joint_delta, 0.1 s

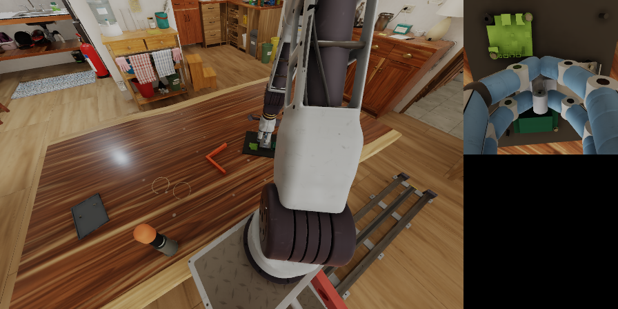R joints 40 35 123 6 17 0, 662 -298 809, 9 -3 -100, 70 -70 8, 0, tips 18 -5 146, 18 5 146, -18 10 147, -18 -13 147. Torso joints 389. Base. Head -34 50. Camera 284 147 1356, 53 -36 -77, -56 -83 0

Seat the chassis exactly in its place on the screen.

R500500499501499498500t500510495i500485492m500482491r500518493
